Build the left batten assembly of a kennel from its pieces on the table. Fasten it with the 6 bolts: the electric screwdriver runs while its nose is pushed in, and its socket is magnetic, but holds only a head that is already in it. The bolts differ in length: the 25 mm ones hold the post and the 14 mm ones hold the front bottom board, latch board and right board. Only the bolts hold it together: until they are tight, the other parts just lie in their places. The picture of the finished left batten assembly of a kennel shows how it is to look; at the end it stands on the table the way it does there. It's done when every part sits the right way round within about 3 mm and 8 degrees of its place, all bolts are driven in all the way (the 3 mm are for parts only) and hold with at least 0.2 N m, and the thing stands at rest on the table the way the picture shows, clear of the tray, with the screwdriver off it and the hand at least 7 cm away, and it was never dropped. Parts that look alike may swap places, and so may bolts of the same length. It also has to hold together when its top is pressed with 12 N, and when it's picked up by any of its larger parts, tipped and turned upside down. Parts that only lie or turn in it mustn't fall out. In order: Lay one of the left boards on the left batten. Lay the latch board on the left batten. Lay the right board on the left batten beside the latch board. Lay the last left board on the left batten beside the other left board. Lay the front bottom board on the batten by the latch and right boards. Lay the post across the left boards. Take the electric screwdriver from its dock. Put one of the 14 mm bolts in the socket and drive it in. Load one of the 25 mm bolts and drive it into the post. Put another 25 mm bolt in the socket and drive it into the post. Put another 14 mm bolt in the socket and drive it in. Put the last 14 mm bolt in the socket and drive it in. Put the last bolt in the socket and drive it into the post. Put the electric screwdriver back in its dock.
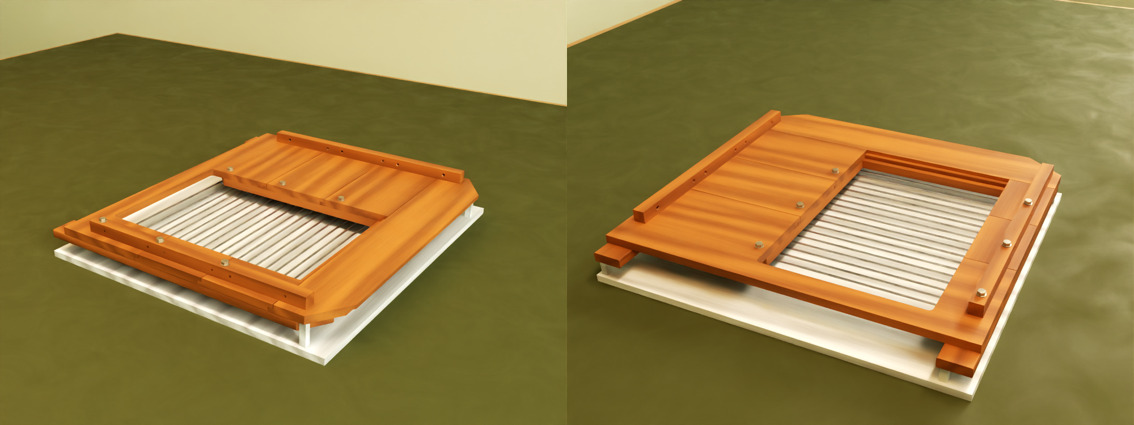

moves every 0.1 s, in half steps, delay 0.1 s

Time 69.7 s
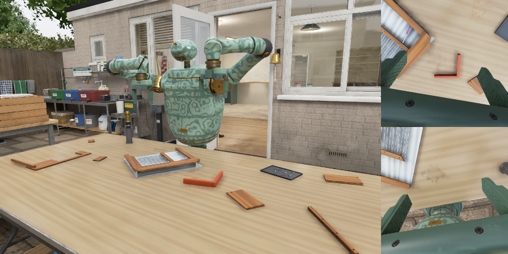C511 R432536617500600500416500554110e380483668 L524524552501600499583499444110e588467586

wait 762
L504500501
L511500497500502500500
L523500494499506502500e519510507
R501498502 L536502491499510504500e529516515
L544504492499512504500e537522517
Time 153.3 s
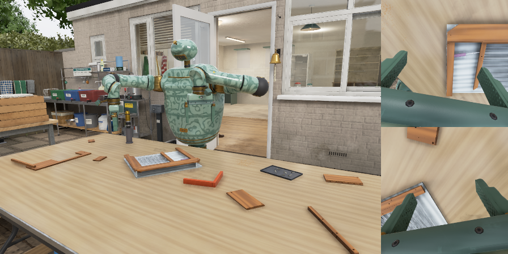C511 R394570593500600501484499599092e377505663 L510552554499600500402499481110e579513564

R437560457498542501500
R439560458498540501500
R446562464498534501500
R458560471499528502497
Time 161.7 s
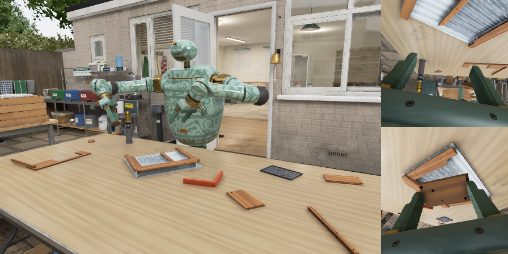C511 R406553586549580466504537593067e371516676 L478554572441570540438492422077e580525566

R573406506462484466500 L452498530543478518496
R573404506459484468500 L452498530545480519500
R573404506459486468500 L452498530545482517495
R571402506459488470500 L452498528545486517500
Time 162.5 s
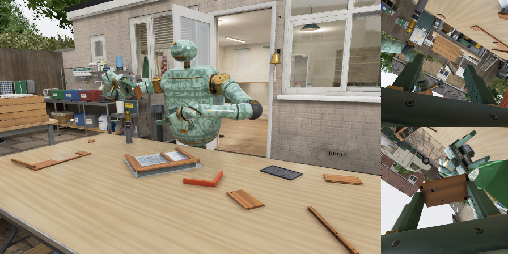C511 R435513589580525446516579559067e371528682 L458553583419520555454534418060e573544569

R554422509463496475500 L467496522538496511500e471564529
R540442507472498482500 L475498516531498509500
R525458507481498486500 L484498512521498506500e483542524
R513478504488500492500 L491498508512498503500
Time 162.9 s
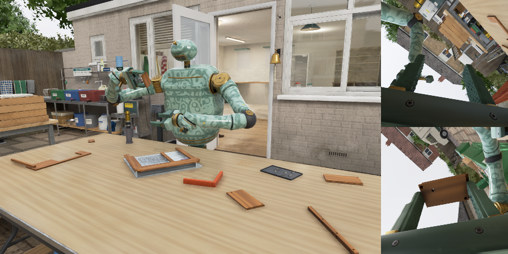C511 R443500591583503445526587543067e373534680 L452552587417502555453549427060e567555574

R506492500495500496500 L497498503504498501503
R502498501
hold
L501500502500500500496
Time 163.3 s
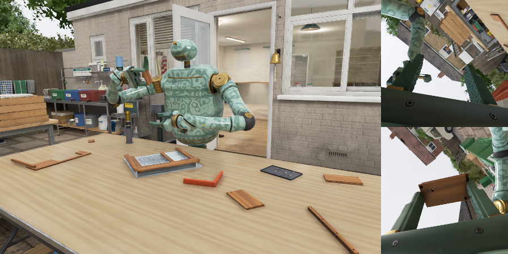C511 R444499591583500445527587541067e374535680 L452552587416501555453550427063e567556574

hold
L500498500
L500498500
hold
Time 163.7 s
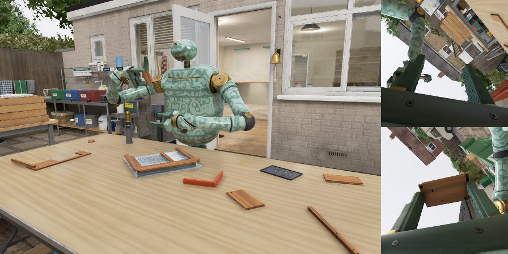C511 R444499591583500445527587541067e374535680 L452552587416501555453550427059e567556574

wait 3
B499504494
B496511484
B494520472
B492527461
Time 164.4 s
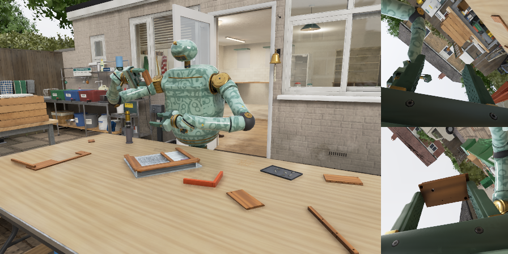C511 R443499592582500442528587540067e378535684 L451552588418501557451550429059e567556570

B490534451
B489541442
B488546434
B487550428
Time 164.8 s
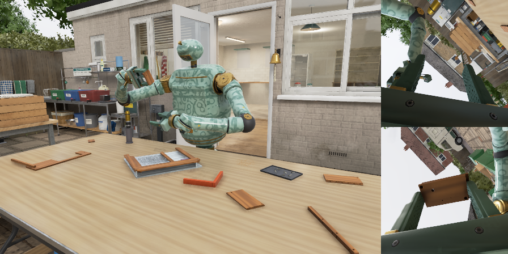C511 R445499597572500431534587535067e395535700 L452552592427501569441550437059e563556557

B486553425
B486554424
B486554424
B487552426
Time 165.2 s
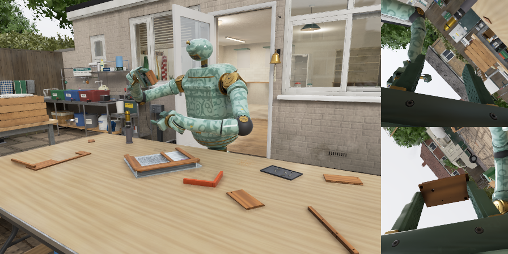C511 R448499605555500417541587527067e422535716 L454552598444501583428550451059e554556539

B487549431
B488544437
B489539444
B491533453
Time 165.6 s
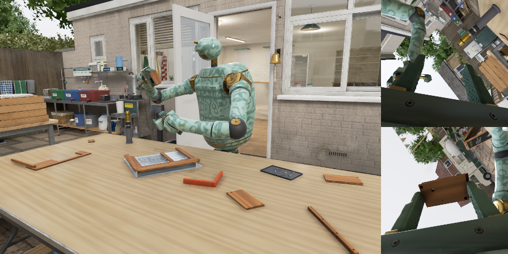C511 R453499611538500407545587519067e447535724 L457552603462501592420550466059e544556526

B493525464
B495517476
B497509488
hold
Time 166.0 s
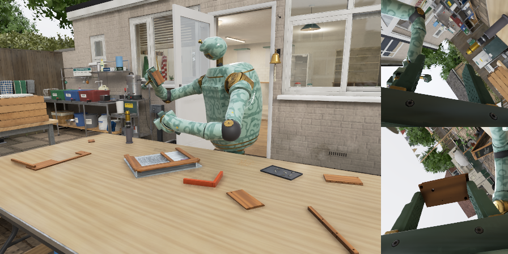C511 R455499613529500404547587514067e458535726 L459552605470501596418550474059e539556521

hold
hold
hold
hold
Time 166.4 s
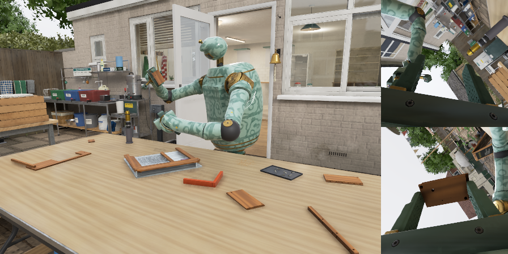C511 R455499613529500404547587514067e458535726 L459552605471501596418550474059e539556521

hold
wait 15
R502500501
R502510501
R502522501
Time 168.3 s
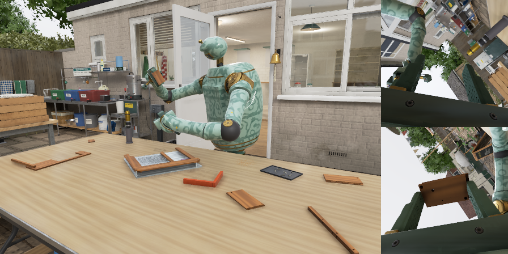C511 R455500613529500404547587514067e458535726 L459552605471501596418550474059e539556521

R502544501
R504562501
R504580501
R502592501
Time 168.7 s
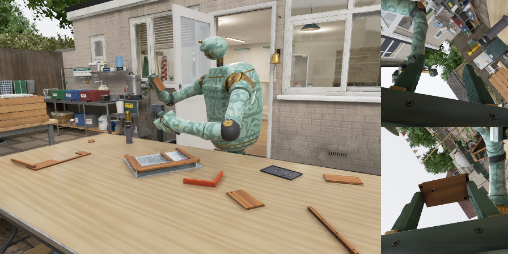C511 R455512613529500404547587514067e462542728 L459552605471501596418550474059e539556521

R502598501
R502598501
R502596501
R502596501
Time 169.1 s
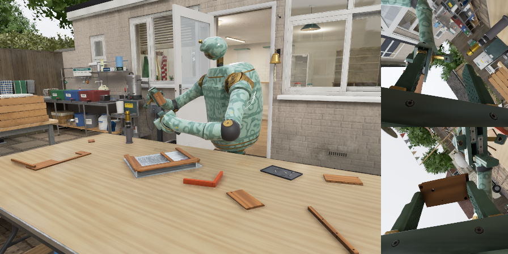C511 R455533613529500404547587514067e469554729 L459552605471501596418550474059e539556521

R504588501
R502576501
R500556500
R500538500
